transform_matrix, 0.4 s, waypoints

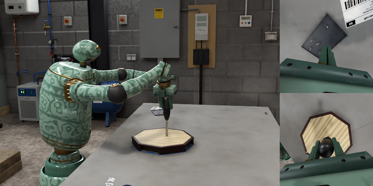R 603 -240 962, 13 23 -96, 87 -49 0, 36. L 633 413 813, 1 -1 -100, 80 59 0, 2. Base. Camera 417 -1952 1373, 3 98 -19, 100 -3 -2
right matrix: 0.478 0.869 0.129 0.603 0.837 -0.495 0.232 -0.240 0.266 -0.003 -0.964 0.962; gripper: 0.036
left matrix: -0.593 0.805 0.012 0.633 0.805 0.593 -0.012 0.413 -0.017 0.003 -1.000 0.813; gripper: 0.002
base: 0.000 0.000 0.000

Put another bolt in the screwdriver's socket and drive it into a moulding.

right matrix: 0.478 0.868 0.132 0.604 0.837 -0.496 0.229 -0.241 0.264 0.000 -0.964 0.957; gripper: 0.026
left matrix: -0.593 0.805 0.008 0.633 0.805 0.593 -0.012 0.414 -0.014 0.000 -1.000 0.820; gripper: 0.000
